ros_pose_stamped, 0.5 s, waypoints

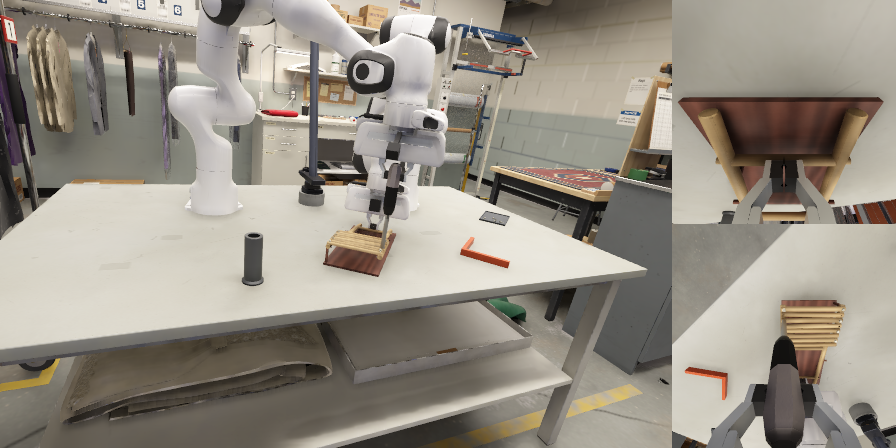R 578 4 247, -2 0 -100, -61 -79 1, 27. L 355 92 36, 19 -15 -97, 61 79 0, 2. Camera 1292 -425 406, -87 36 -33, 35 93 10
right_pose: {position: {x: 0.5781, y: 0.0038, z: 0.2467}, orientation: {x: 0.947, y: -0.321, z: -0.012, w: 0.003}}
right_gripper: {position: 0.0273}
left_pose: {position: {x: 0.3554, y: 0.0918, z: 0.0364}, orientation: {x: 0.320, y: 0.940, z: -0.040, w: 0.115}}
left_gripper: {position: 0.0017}

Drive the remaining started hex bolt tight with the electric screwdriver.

right_pose: {position: {x: 0.5777, y: 0.0036, z: 0.2459}, orientation: {x: 0.946, y: -0.324, z: -0.013, w: -0.001}}
right_gripper: {position: 0.0000}
left_pose: {position: {x: 0.3557, y: 0.0927, z: 0.0305}, orientation: {x: 0.318, y: 0.941, z: -0.040, w: 0.110}}
left_gripper: {position: 0.0060}
